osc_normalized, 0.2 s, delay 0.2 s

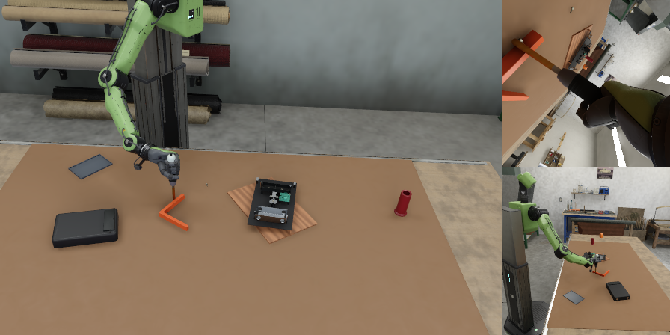R 503 -526 930, 83 -55 -5, 55 83 -4, 0, tips 35 64 102, 20 39 67, 6 38 66, -9 36 60. Base. Camera 1465 -1413 1953, -46 65 -60, 79 61 4

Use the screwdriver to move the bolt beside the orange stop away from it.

[0.001, -0.003, -0.001, 0.000, 0.000, 0.000, 1.00, 0.000, 0.000, 0.000, 0.000, 0.000, 0.000, 0.000, 0.000, 0.000, 0.000, 0.000, 0.000, 0.000, 0.000, 0.000]
